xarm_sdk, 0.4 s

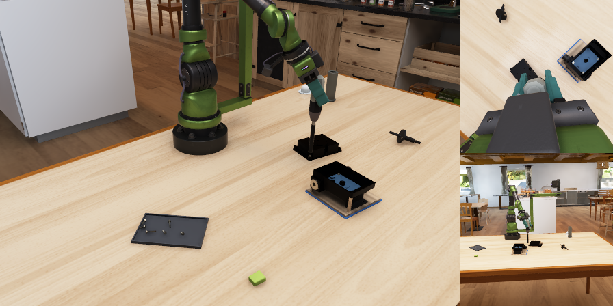R 306 170 195, 36 39 -85, 74 -67 0, 35. Camera 875 -647 553, -66 58 -48, 66 75 0
arm.set_servo_cartesian([306.5, 170.1, 194.9, 179.9, -32.1, 47.9])
arm.set_gripper_position(317)

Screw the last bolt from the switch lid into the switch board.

arm.set_servo_cartesian([300.5, 175.8, 182.8, 180.1, -31.9, 47.9])
arm.set_gripper_position(226)
